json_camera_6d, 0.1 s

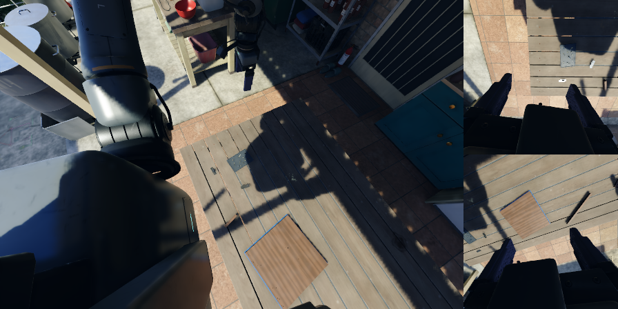R 468 405 179, 0 36 93, 27 90 -35, 94. L 47 -307 620, 0 36 93, 27 90 -35, 94. Base. Head 74 69. Camera 944, 0 -36 -93
{"right": {"position": [0.468, 0.405, 0.179], "rotation": [0.962, -0.254, 0.099, 0.273, 0.897, -0.349], "gripper": 0.094}, "left": {"position": [0.047, -0.307, 0.620], "rotation": [0.962, -0.253, 0.099, 0.272, 0.897, -0.348], "gripper": 0.094}, "base": [0.000, 0.000, 0.000], "head": [1.298, 1.200]}

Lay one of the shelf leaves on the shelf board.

{"right": {"position": [0.468, 0.405, 0.178], "rotation": [0.962, -0.254, 0.098, 0.273, 0.897, -0.347], "gripper": 0.094}, "left": {"position": [0.047, -0.307, 0.620], "rotation": [0.962, -0.253, 0.101, 0.272, 0.897, -0.347], "gripper": 0.094}, "base": [0.002, -0.004, 0.026], "head": [1.298, 1.200]}
